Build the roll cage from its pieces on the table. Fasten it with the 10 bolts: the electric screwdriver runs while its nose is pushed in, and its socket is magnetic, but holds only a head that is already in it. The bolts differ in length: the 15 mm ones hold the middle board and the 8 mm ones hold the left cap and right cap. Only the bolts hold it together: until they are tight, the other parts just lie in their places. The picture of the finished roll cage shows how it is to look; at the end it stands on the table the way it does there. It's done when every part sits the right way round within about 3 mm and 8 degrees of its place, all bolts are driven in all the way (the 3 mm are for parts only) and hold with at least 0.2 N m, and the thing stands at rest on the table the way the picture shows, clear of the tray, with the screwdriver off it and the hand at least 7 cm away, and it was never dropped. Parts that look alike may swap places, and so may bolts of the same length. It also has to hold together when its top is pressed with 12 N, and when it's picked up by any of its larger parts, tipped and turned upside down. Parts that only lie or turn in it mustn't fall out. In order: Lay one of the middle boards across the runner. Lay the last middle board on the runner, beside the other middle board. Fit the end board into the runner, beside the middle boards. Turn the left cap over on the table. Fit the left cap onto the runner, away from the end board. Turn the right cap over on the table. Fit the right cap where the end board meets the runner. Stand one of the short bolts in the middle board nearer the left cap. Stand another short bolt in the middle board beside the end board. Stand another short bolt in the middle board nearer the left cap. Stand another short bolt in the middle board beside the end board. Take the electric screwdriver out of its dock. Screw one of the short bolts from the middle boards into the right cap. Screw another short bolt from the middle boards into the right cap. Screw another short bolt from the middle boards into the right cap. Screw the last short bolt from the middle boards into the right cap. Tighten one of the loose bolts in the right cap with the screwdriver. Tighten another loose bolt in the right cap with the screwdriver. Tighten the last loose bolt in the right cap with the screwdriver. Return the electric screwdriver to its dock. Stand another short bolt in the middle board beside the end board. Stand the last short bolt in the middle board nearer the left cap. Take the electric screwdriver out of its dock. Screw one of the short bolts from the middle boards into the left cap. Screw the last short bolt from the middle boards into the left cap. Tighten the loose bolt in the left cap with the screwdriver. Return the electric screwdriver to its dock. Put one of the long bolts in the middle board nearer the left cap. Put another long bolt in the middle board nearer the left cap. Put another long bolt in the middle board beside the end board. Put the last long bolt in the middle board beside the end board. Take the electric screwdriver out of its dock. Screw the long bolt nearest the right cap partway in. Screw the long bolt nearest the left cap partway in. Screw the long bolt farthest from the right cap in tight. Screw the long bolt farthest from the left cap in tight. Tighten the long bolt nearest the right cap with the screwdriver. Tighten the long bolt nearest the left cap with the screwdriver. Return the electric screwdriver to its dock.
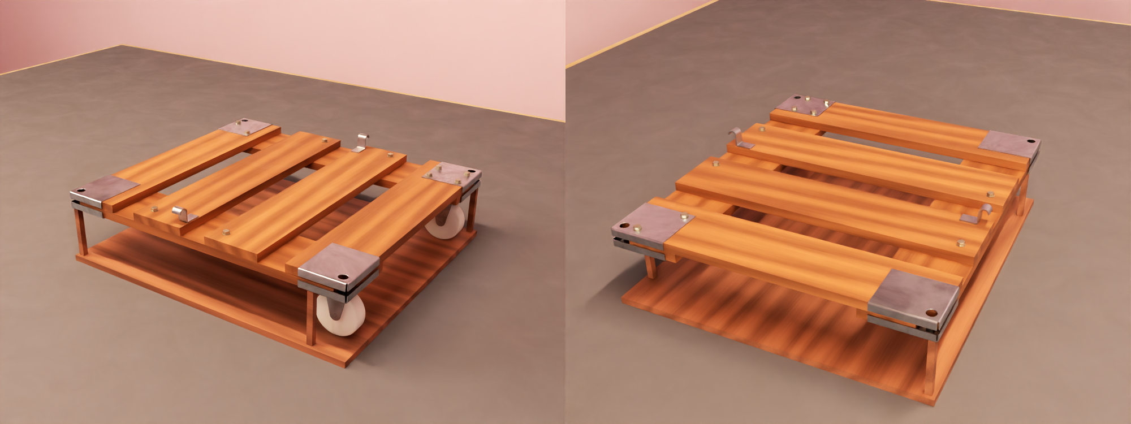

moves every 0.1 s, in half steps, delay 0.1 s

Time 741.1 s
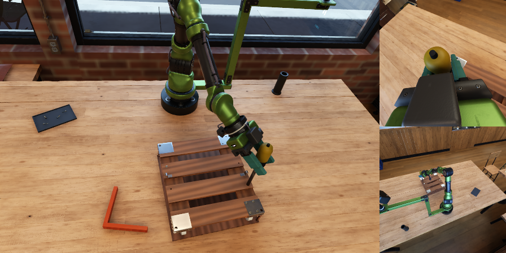C548 R565645345565558451439502421040e500568432

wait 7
R500498502
R499488504
R498476510500498500500
R490462524502492502500
R484456542502486502500
R479462555500480500500
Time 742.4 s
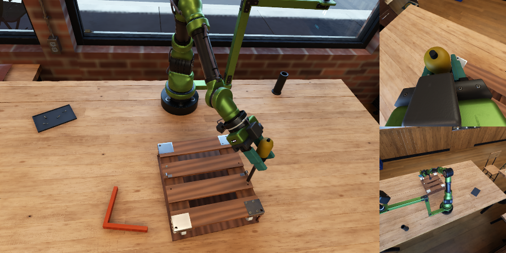C548 R564640348566559453441502420040e501566437

R477476566500476498500
R472488576500472500500
R469494581500470500500
R469498581500470500500
R471502582500470500500
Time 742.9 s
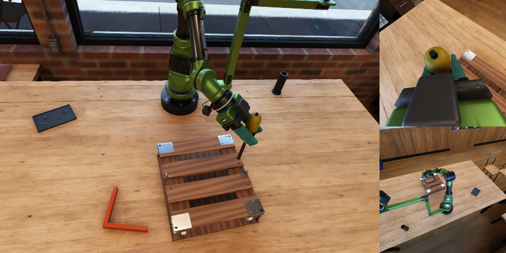C548 R557634366575559469460502408040e503563452

R472508578500472500500
R476516570500476500500
R481522557500480500500
R485522540500484500500
R491518523
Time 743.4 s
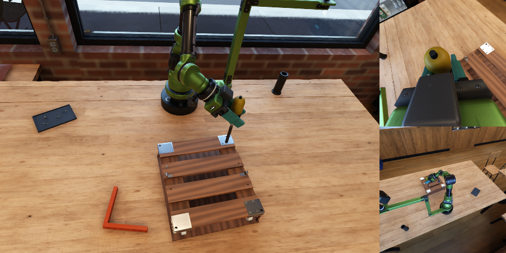C548 R550638386580559486482502402040e505563460

R498512510502496500500
hold
R500500500
hold
hold
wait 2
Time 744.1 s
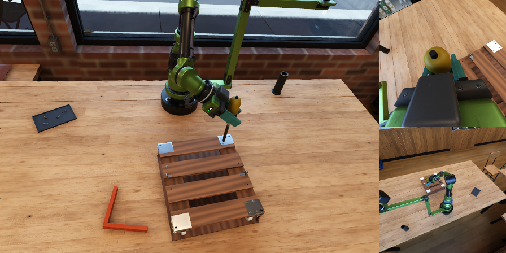C548 R549640389580559490486503401040e504563459

hold
hold
hold
hold
hold
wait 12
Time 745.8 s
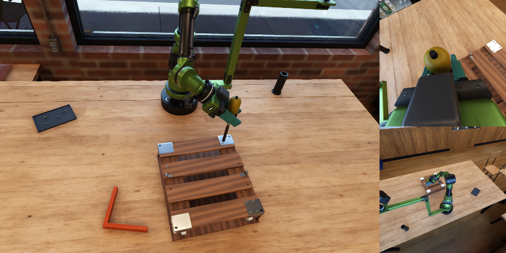C548 R549640389580559490486503401040e504563459

hold
hold
hold
hold
hold
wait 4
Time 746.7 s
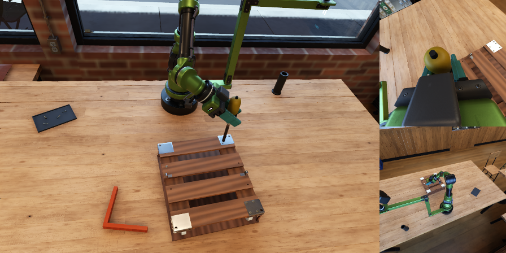C548 R549640389580559490486503401040e504563459

hold
hold
hold
hold
hold
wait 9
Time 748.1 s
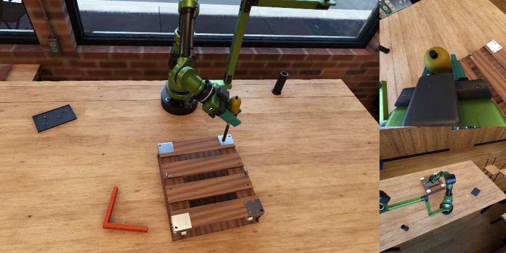C548 R549640389580559490486503401040e504563459

hold
hold
hold
hold
hold
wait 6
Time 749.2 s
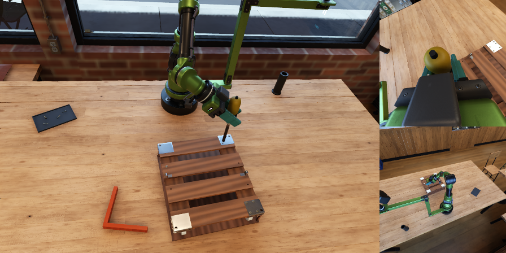C548 R549640389580559490486503401040e504563459

hold
hold
hold
hold
hold
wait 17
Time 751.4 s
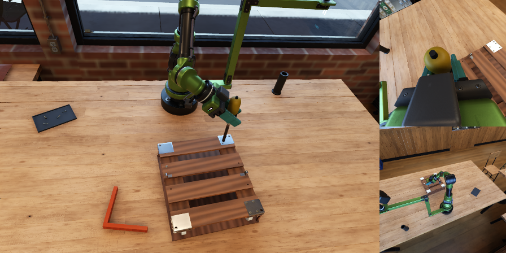C548 R549640389580559490486503401040e504563459

hold
hold
hold
hold
hold
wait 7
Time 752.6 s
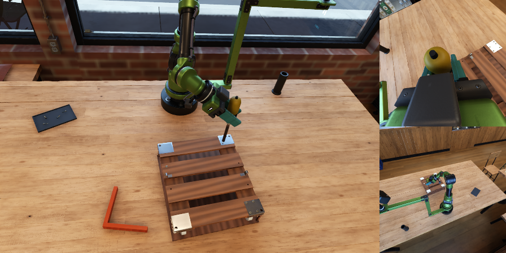C548 R549640389580559490486503401040e504563459

hold
hold
hold
hold
hold
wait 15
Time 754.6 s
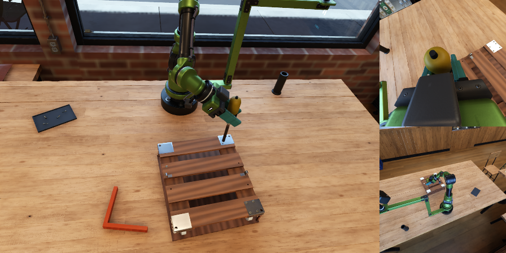C548 R549640389580559490486503401040e504563459

hold
hold
hold
hold
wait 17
R500500500
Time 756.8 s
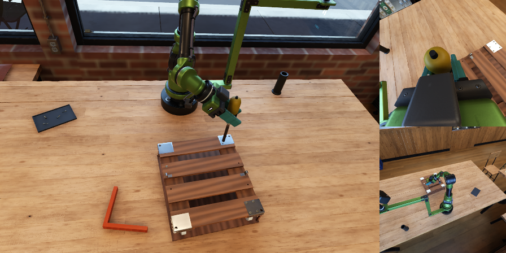C548 R549640389580559490486503401040e504563459

R500504500498500498500
R500506500
R500506500500500500500
R500504500
R500504502
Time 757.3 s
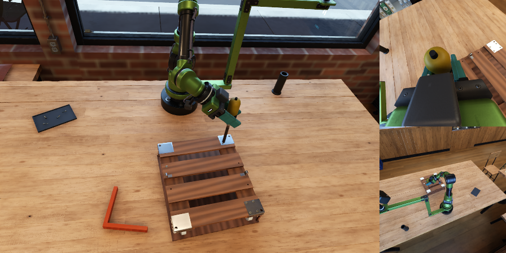C548 R549642389581558490486502401040e504563458

R500504500
R498504500
hold
R500500500
R500500500
hold
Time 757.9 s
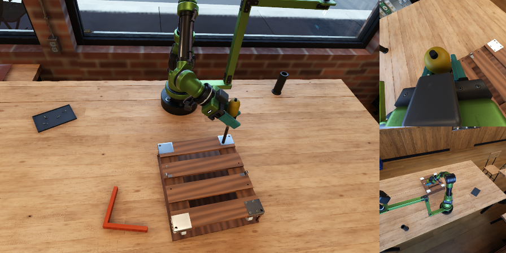C548 R549643389581558490486502401040e503563457

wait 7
R500502500
R500504500
R500504502
hold
hold
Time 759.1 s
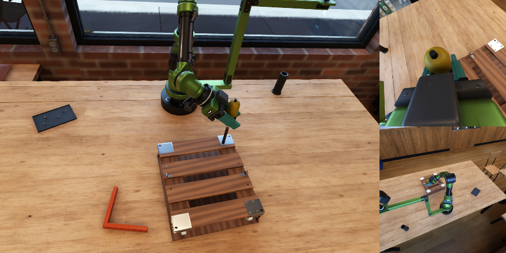C548 R549644389581558490486502401040e503563456

R498502502
hold
R498502498
hold
R500502498
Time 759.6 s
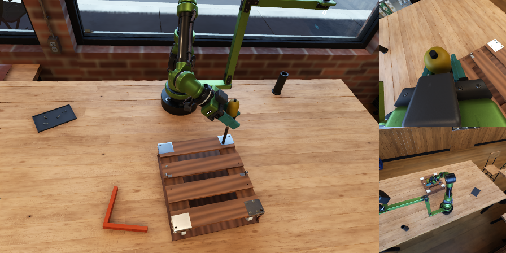C548 R549644389581558490486502401040e503563456

R502502500
R502502502
hold
R500504502
R498508500
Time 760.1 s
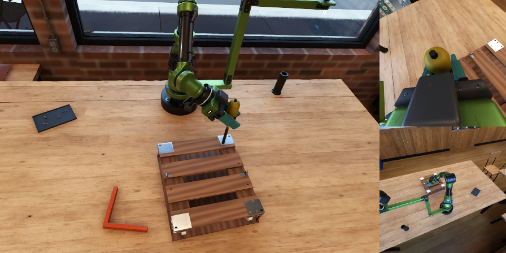C548 R549644389581558490486502401040e503563456

R498508500
R498508500
hold
R500508500
hold
